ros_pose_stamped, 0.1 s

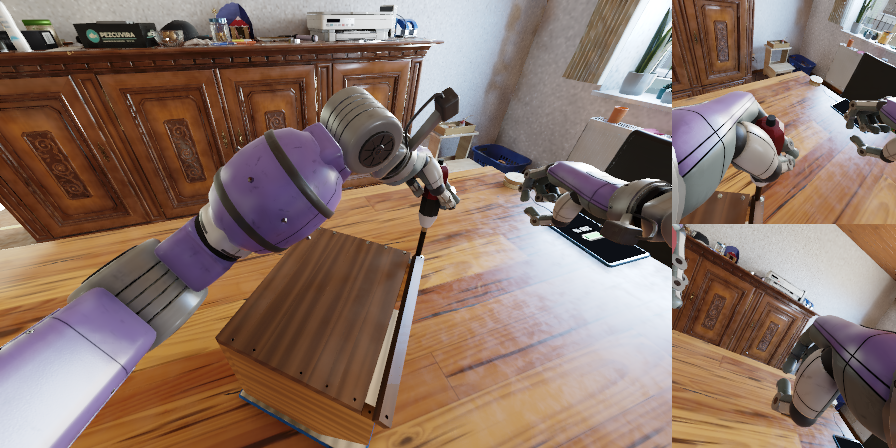R 539 -350 303, 52 13 -85, 85 0 52, 2, tips 18 34 107, 18 59 108, 6 43 74, -10 41 66. L 522 -201 331, -17 -67 -73, -98 17 7, 0, tips 16 -41 122, 24 -48 125, 6 -45 120, -11 -43 54. Base. Head -3 38. Camera 172 -4 567, 78 -4 -62, -5 -100 0
right_pose: {position: {x: 0.5391, y: -0.3504, z: 0.3029}, orientation: {x: 0.668, y: 0.691, z: 0.234, w: 0.148}}
right_gripper: {position: 0.0019}
right_thumb: {thumb_x: 0.0175, thumb_y: 0.0345, thumb_z: 0.1066}
right_index: {index_x: 0.0181, index_y: 0.0593, index_z: 0.1081}
right_middle: {middle_x: 0.0063, middle_y: 0.0433, middle_z: 0.0742}
right_ring: {ring_x: -0.0100, ring_y: 0.0405, ring_z: 0.0660}
left_pose: {position: {x: 0.5218, y: -0.2014, z: 0.3306}, orientation: {x: 0.608, y: -0.703, z: 0.212, w: 0.303}}
left_gripper: {position: 0.0000}
left_thumb: {thumb_x: 0.0157, thumb_y: -0.0410, thumb_z: 0.1225}
left_index: {index_x: 0.0244, index_y: -0.0478, index_z: 0.1249}
left_middle: {middle_x: 0.0057, middle_y: -0.0454, middle_z: 0.1205}
left_ring: {ring_x: -0.0108, ring_y: -0.0433, ring_z: 0.0544}
base: {forward: 0.0000, left: 0.0000, turn_left: 0.000}
head: {pan: -0.048, tilt: 0.668}

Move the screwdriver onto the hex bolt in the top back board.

right_pose: {position: {x: 0.5393, y: -0.3504, z: 0.3025}, orientation: {x: 0.668, y: 0.691, z: 0.234, w: 0.148}}
right_thumb: {thumb_x: 0.0176, thumb_y: 0.0340, thumb_z: 0.1066}
right_index: {index_x: 0.0180, index_y: 0.0589, index_z: 0.1081}
right_middle: {middle_x: 0.0063, middle_y: 0.0434, middle_z: 0.0743}
right_ring: {ring_x: -0.0100, ring_y: 0.0405, ring_z: 0.0661}
left_pose: {position: {x: 0.5228, y: -0.2003, z: 0.3276}, orientation: {x: 0.610, y: -0.702, z: 0.207, w: 0.303}}
left_thumb: {thumb_x: 0.0160, thumb_y: -0.0675, thumb_z: 0.1095}
left_index: {index_x: 0.0186, index_y: -0.0326, index_z: 0.1182}
left_middle: {middle_x: 0.0034, middle_y: -0.0299, middle_z: 0.1069}
left_ring: {ring_x: -0.0104, ring_y: -0.0438, ring_z: 0.0559}
base: {forward: -0.0001, left: 0.0001, turn_left: 0.000}
